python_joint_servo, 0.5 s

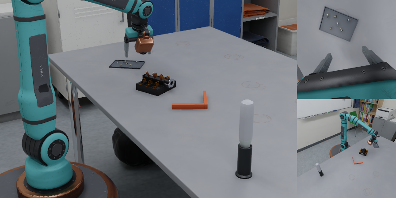R joints 15 -4 116 16 62 109, 612 -90 91, 17 21 -96, 76 -65 -1, 95. Base. Camera -1161 -1178 764, 79 47 -40, 49 -87 -3
arm.servo_j([0.256, -0.068, 2.031, 0.275, 1.079, 1.896])
arm.gripper.move(0.095)
base.move(0.000, 0.000, 0.000)

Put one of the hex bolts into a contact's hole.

arm.servo_j([0.162, 0.055, 1.966, 0.453, 1.142, 1.415])
arm.gripper.move(0.110)
